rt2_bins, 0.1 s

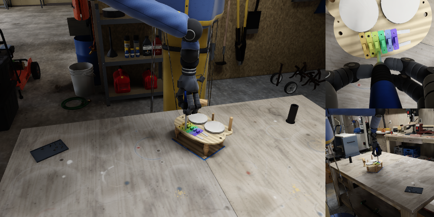R 628 160 192, 7 0 -100, 74 67 5, 14, tips 0 -20 157, 15 16 159, -15 16 160. Base. Camera 1640 344 793, -83 -24 -50, -28 96 0

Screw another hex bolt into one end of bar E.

0 128 129 126 128 128 128 254 128 128 128 128 128 128 128 128 128 128 128 128
